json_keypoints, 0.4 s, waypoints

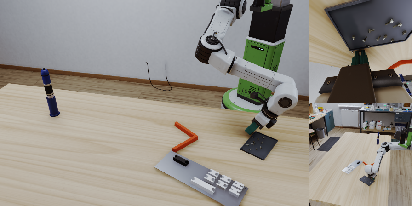R 617 360 19, 6 -43 -90, 99 13 0, 6. Base. Camera 1517 776 721, -56 -64 -53, -75 66 0
{"arm": {"points": [609.5, 412.2, 126.9, 603.7, 358.6, 18.9, 629.8, 362.0, 19.0]}, "base": [0.0, 0.0, 0.000]}

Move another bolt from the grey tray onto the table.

{"arm": {"points": [609.6, 412.7, 124.3, 601.3, 358.7, 16.3, 632.4, 362.8, 16.4]}}
